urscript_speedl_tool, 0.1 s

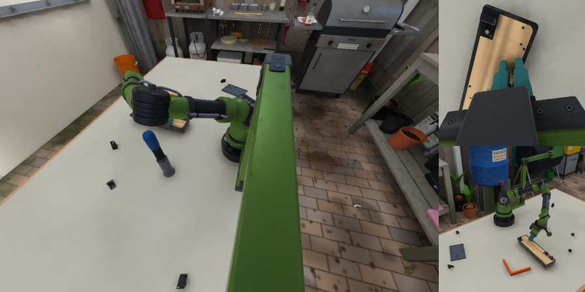R -240 479 532, 34 94 6, 19 0 -98, 11. Camera 540, 0 78 62, 100 0 0

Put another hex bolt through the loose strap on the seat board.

speedl(in_tool([0.000, 0.000, 0.000, 0.00, 0.00, 0.00]), a=5)
rq_move(225)
